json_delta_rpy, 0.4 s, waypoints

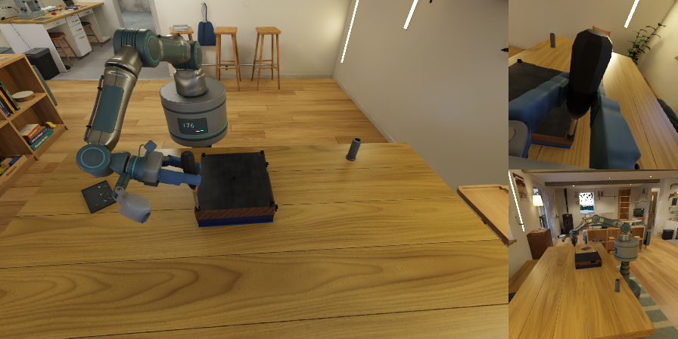R 742 107 1006, 0 95 -30, 100 0 -2, 31. Base. Camera 1224 226 1467, -74 7 -67, 7 100 2

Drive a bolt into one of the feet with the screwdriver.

{"arm": {"position": {"x": 1.6, "y": 1.6, "z": -0.9}, "rotation": {"roll": -0.1, "pitch": 0.1, "yaw": 0.0}, "grip": 0.00}, "base": {"forward": -0.1, "left": -0.1, "turn_left": 0.0}}
